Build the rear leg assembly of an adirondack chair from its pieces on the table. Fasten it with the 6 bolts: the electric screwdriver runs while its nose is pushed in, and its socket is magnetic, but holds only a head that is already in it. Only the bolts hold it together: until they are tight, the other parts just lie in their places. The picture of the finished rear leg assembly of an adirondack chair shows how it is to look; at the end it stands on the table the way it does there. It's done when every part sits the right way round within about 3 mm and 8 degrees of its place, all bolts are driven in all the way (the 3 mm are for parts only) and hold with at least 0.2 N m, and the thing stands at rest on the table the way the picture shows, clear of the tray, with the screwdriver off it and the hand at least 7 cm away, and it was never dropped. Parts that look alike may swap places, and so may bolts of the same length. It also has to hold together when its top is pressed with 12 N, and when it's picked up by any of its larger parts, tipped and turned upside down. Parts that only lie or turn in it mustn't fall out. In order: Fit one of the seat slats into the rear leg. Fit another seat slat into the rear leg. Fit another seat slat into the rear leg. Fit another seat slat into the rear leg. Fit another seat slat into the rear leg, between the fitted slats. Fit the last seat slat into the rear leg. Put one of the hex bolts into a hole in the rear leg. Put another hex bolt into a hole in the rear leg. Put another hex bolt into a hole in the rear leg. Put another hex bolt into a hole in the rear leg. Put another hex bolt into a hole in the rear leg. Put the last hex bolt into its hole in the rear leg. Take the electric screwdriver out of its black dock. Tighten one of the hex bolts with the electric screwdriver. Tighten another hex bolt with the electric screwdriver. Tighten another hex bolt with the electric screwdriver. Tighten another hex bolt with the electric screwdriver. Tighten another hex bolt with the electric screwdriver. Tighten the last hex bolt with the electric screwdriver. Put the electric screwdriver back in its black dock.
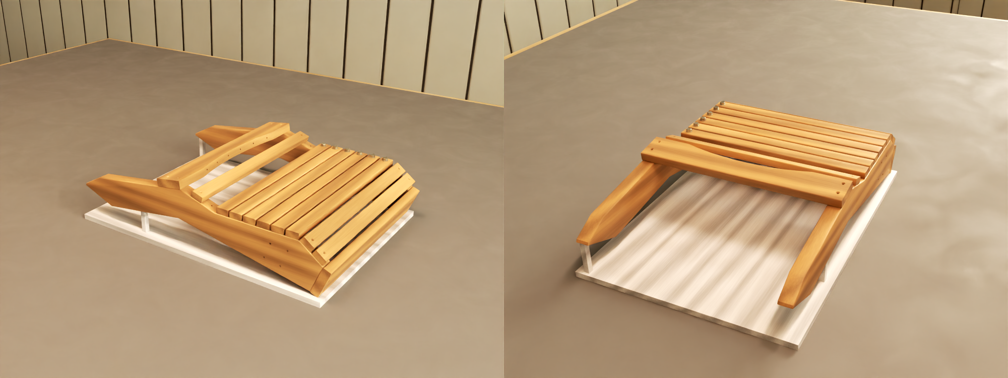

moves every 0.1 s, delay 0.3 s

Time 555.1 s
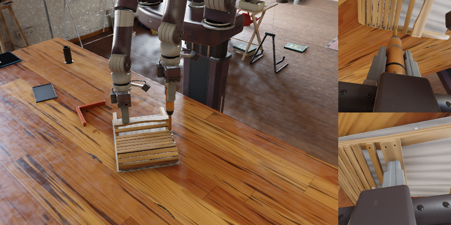C536 R459687497503599485481515597000e465577549 L501653488500600500480500598030e518532512

hold
L501502501
hold
L500503502
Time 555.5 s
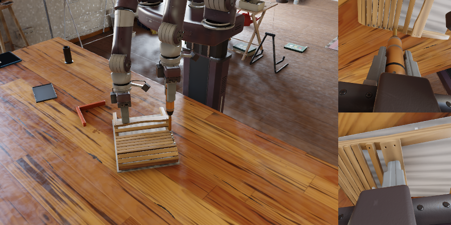C536 R459687497503599485481515597000e465577549 L501653488499600500480500598030e518532512

L500503502500500500500
L500502502
hold
L499502501
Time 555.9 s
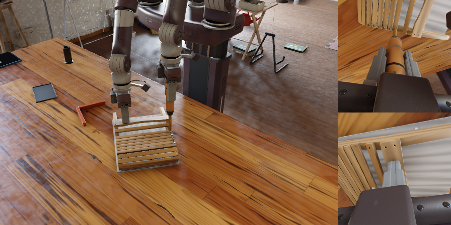C536 R459687497503599485481515597000e465577549 L501653488499600500480500598030e518532512

hold
L499503501
L500502501
L501502501
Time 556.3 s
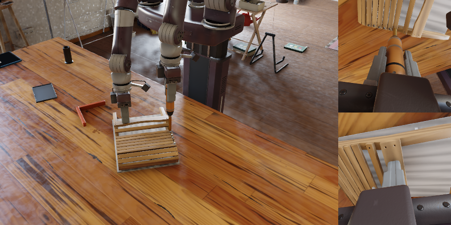C536 R459687497503599485481515597000e465577549 L501653488500600500480500598030e517533512

hold
hold
hold
L500502502500500500490
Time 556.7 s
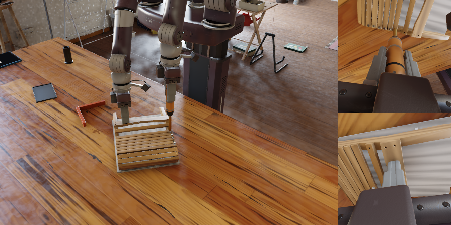C536 R459687497503599485481515597000e465577549 L501654488499600500480500598029e518533512

L500502501500500500490e501504502
L500502501500500500490
L500502502500500500490
hold
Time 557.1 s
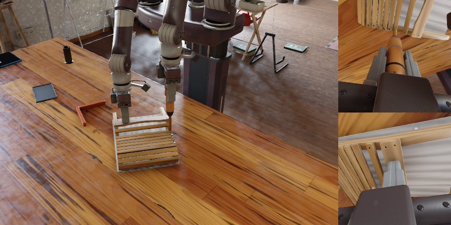C536 R459687497503599485481515597000e465577549 L501654488499600500480500598030e518533512

hold
L501502501
hold
L500503502
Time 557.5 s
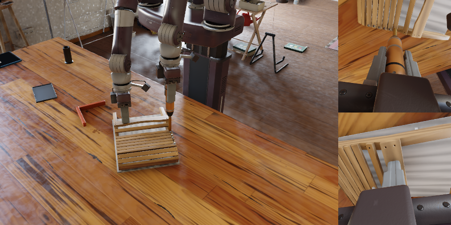C536 R459687497503599485481515597000e465577549 L501654488500600500480500598030e518533513

L500503502
hold
hold
hold
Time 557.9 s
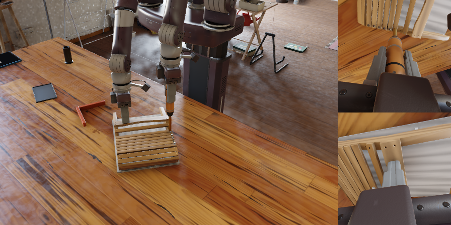C536 R459687497503599485481515597000e465577549 L501654488500600500479500598030e518533513

hold
hold
hold
hold
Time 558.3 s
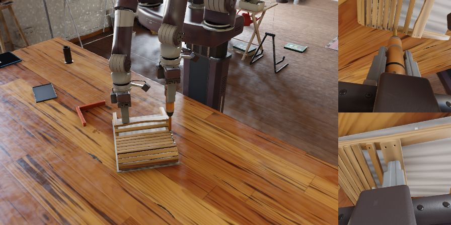C536 R459687497503599485481515597000e465577549 L501654488499600500480500598030e518533512

hold
L501503501
hold
hold
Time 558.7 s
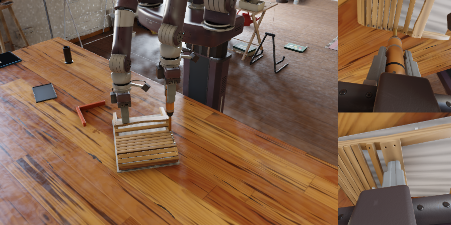C536 R459687497503599485481515597000e465577549 L501654488499600500480500598030e518533512

hold
hold
hold
hold
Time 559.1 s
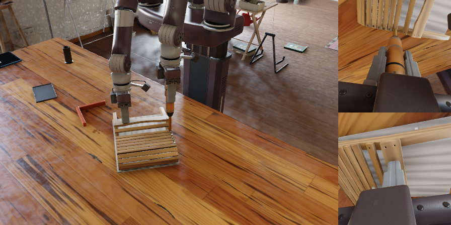C536 R459687497503599485481515597000e465577549 L501654488499600500480500598030e518534512

L500503502
hold
hold
hold
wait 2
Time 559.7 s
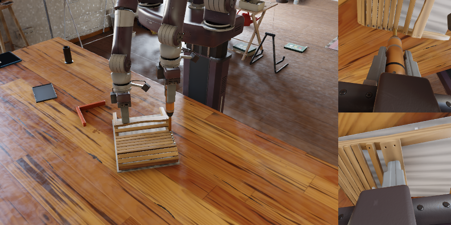C536 R459687497503599485481515597000e465577549 L501654488500600500480500598030e518534512

hold
hold
hold
hold
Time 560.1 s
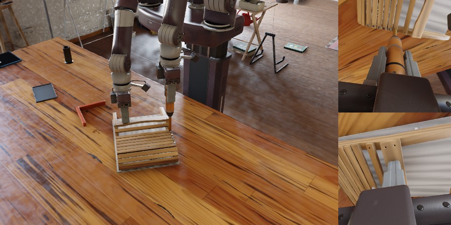C536 R459687497503599485481515597000e465577549 L501654488500600500480500598030e518534512

hold
hold
hold
hold
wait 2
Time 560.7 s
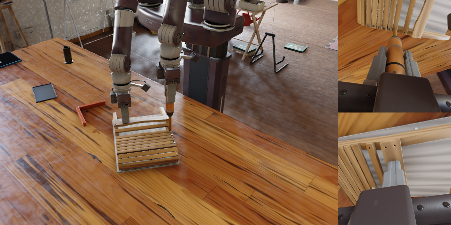C536 R459687497503599485481515597000e465577549 L501654488500600500480500598030e518534512

hold
hold
hold
hold
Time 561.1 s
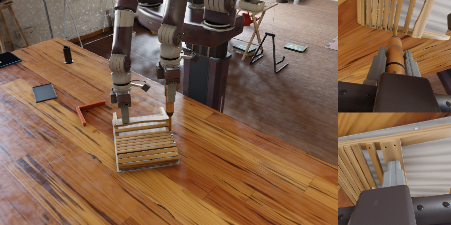C536 R459687497503599485481515597000e465577549 L501654488500600500480500598030e518534512

hold
hold
hold
hold
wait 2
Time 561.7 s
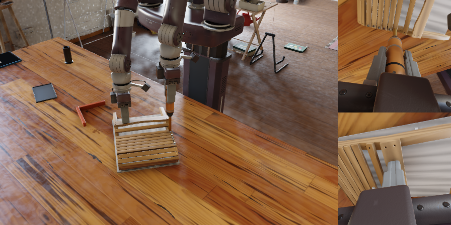C536 R459687497503599485481515597000e465577549 L501654488500600500480500598030e518534512

hold
hold
hold
hold
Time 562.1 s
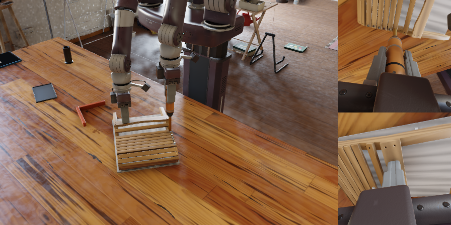C536 R459687497503599485481515597000e465577549 L501654488500600500480500598030e518534512

hold
hold
hold
hold
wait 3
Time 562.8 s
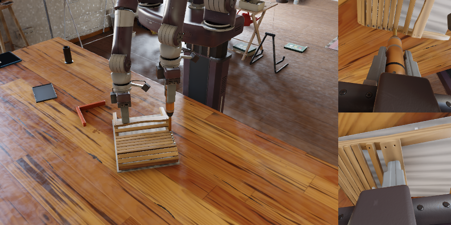C536 R459687497503599485481515597000e465577549 L501654488500600500480500598030e518534512

hold
hold
hold
hold
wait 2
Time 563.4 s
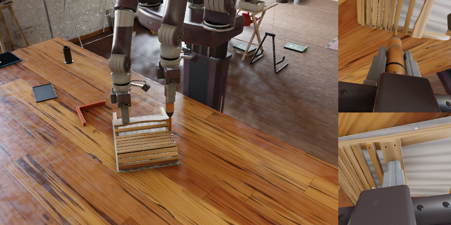C536 R459687497503599485481515597000e465577549 L501654488500600500480500598030e518534512

hold
hold
hold
hold
hold
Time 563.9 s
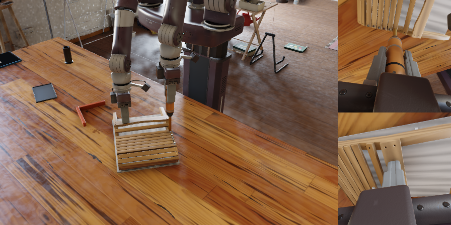C536 R459687497503599485481515597000e465577549 L501654488500600500480500598030e518534512

hold
hold
hold
hold
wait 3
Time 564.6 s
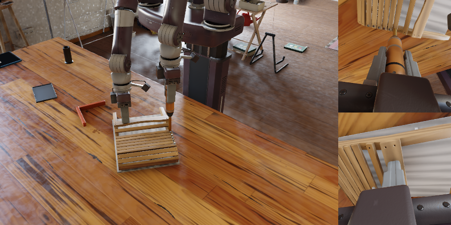C536 R459687497503599485481515597000e465577549 L501654488500600500480500598030e518534512

hold
hold
hold
hold
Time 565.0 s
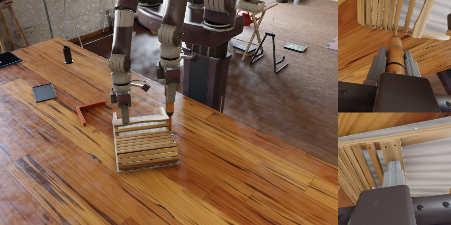C536 R459687497503599485481515597000e465577549 L501654488500600500480500598030e518534512

hold
hold
hold
hold
hold
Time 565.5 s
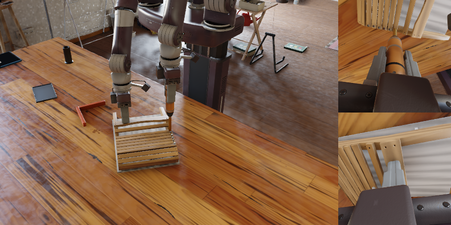C536 R459687497503599485481515597000e465577549 L501654488500600500480500598030e518534512

hold
hold
hold
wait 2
L501499502
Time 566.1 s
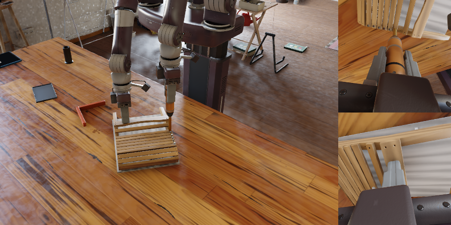C536 R459687497503599485481515597000e465577549 L501654488500600500480500598030e518534512

L500493502
L501490500
L502489497
L502492493
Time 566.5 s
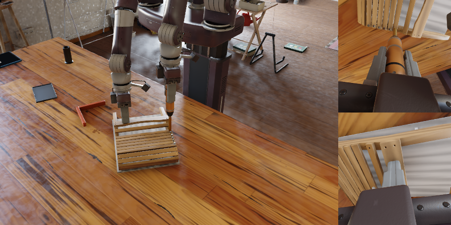C536 R459687497503599485481515597000e465577549 L501653488499600500480500598030e518533513

L502497490
L501499492
hold
hold
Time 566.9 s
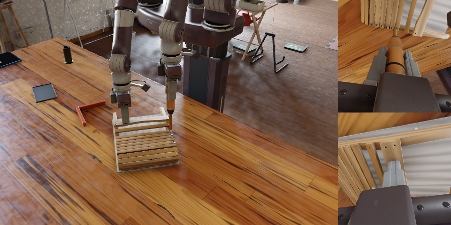C536 R459687497503599485481515597000e465577549 L502650485499600500480499598030e520532513

hold
hold
hold
hold
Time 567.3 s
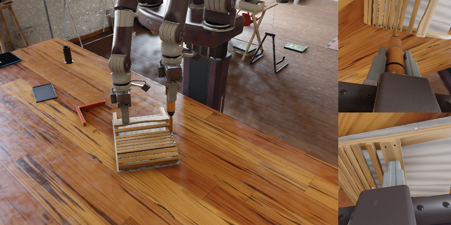C536 R459687497503599485481515597000e465577549 L502650484499600500480500598030e520532512

hold
hold
hold
hold
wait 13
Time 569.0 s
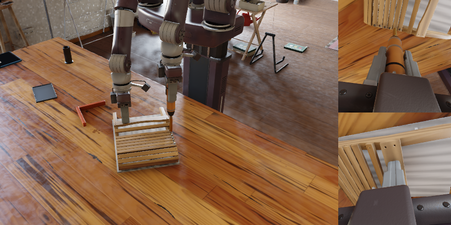C536 R459687497503599485481515597000e465577549 L502650484499600500480500598030e520532512

hold
hold
hold
hold
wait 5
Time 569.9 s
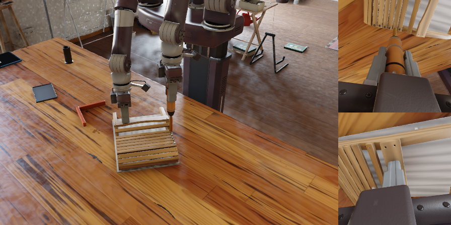C536 R459687497503599485481515597000e465577549 L502650484499600500480500598030e520532512

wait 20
L500499501
L500500501
L500502500
L499503500
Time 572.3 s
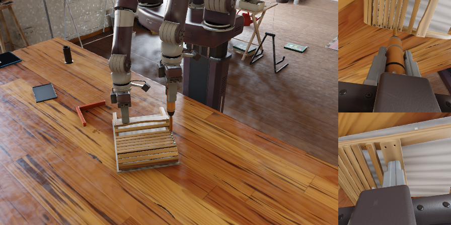C536 R459687497503599485481515597000e465577549 L502650484499600500480500598030e520532512

L500503501
L500503502
hold
L500502501
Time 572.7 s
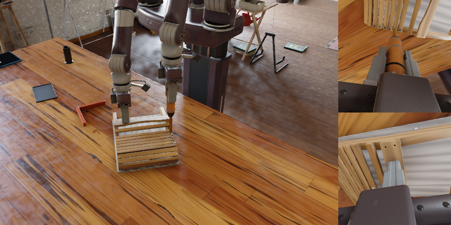C536 R459687497503599485481515597000e465577549 L502651484499600500480500598030e520533512

hold
hold
L500502501
L500502502
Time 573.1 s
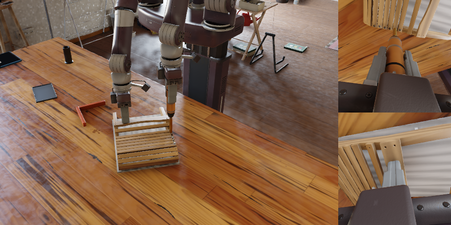C536 R459687497503599485481515597000e465577549 L502652484500600501480499598030e519533511

L500502502
L500502501
hold
L500503501
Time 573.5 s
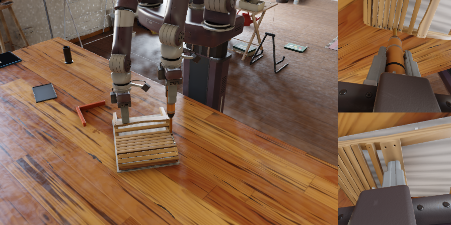C536 R459687497503599485481515597000e465577549 L502652484500600500480500598030e519533511

hold
hold
hold
hold
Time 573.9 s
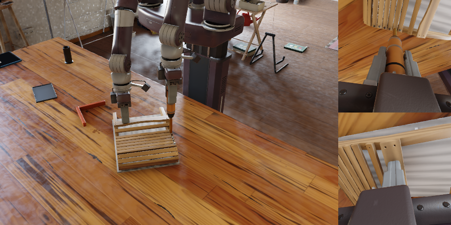C536 R459687497503599485481515597000e465577549 L502653484500600500480499598030e519533511

hold
L500502501
hold
hold
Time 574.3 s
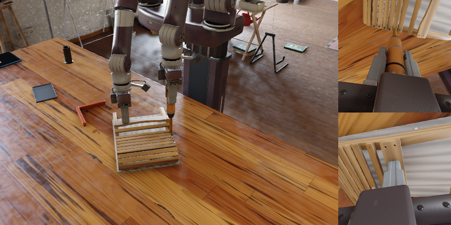C536 R459687497503599485481515597000e465577549 L502653484500600500480499598030e519533511

hold
Le502504502
hold
L500502501
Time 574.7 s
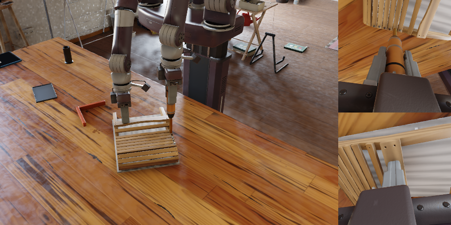C536 R459687497503599485481515597000e465577549 L502653484500600500480499598030e519534511

hold
L501502501
L501502501
hold
